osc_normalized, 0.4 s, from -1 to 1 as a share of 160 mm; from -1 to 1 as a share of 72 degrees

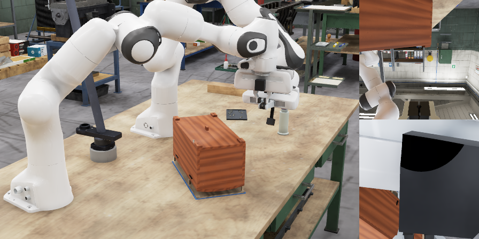R 544 212 248, 0 0 -100, 99 10 0, 11. L 545 225 221, -4 -99 -15, 100 -4 0, 2. Camera 1131 -1455 757, -46 83 -32, 88 48 -1

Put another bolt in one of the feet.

[0.002, -0.001, -0.021, 0.000, 0.000, 0.000, 0.72, 0.000, 0.000, 0.000, 0.000, 0.000, 0.000, 1.00]
